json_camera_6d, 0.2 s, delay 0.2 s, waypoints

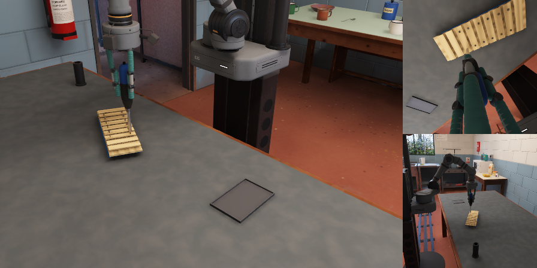R -222 -127 1107, -2 87 49, -64 -39 66, 34. Base. Camera 612, 1 -87 -49
{"arm": {"position": [-0.222, -0.127, 1.107], "rotation": [-0.767, 0.303, -0.566, -0.642, -0.385, 0.663], "gripper": 0.034}, "base": [0.000, 0.000, 0.000]}

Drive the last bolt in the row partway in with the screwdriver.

{"arm": {"position": [-0.221, -0.127, 1.107], "rotation": [-0.767, 0.306, -0.564, -0.642, -0.382, 0.665], "gripper": 0.020}, "base": [0.000, 0.000, 0.000]}
